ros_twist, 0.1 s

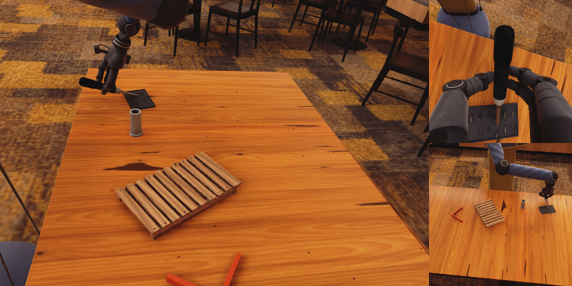R 563 253 70, -36 16 -92, 16 98 11, 22, tips 0 -22 175, 15 22 177, -15 22 177. Base. Camera 274 -962 708, 46 67 -58, 86 -50 10

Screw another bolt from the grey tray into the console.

twist: {linear: {x: 0.029, y: 0.000, z: 0.008}, angular: {x: 0.00, y: 0.00, z: 0.00}}
gripper: {position: 0.007}
thumb: {thumb_x: 0.000, thumb_y: 0.000, thumb_z: 0.000}
index: {index_x: 0.000, index_y: 0.000, index_z: 0.000}
middle: {middle_x: 0.000, middle_y: 0.000, middle_z: 0.000}
cmd_vel: {linear: {x: 0.000, y: 0.000}, angular: {z: 0.00}}
